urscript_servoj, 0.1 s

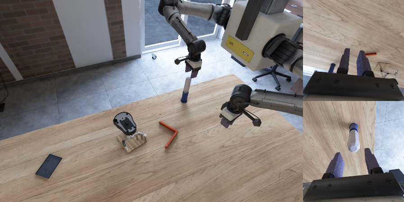R joints 103 22 -112 126 90 -69 103, 360 -41 1007, 0 0 -100, -1 -100 0, 52. L joints 113 70 -123 124 90 -76 -25, 407 347 1019, 0 0 -100, 97 22 0, 21. Torso joints 368. Base. Camera 937 665 1701, -28 -62 -73, -92 39 2
servoj([1.8023, 0.3786, -1.9562, 2.1976, 1.5745, -1.2033, 1.7905]) # right
rq_move(114) # right
servoj([1.9678, 1.2211, -2.1451, 2.1672, 1.5715, -1.3322, -0.4372]) # left
rq_move(199) # left
set_torso([0.368])
set_base([0.000, 0.000, 0.0000])

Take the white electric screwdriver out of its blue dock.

servoj([1.8004, 0.3782, -1.9575, 2.1956, 1.5725, -1.2025, 1.7939]) # right
servoj([1.9677, 1.2216, -2.1448, 2.1666, 1.5732, -1.3317, -0.4393]) # left
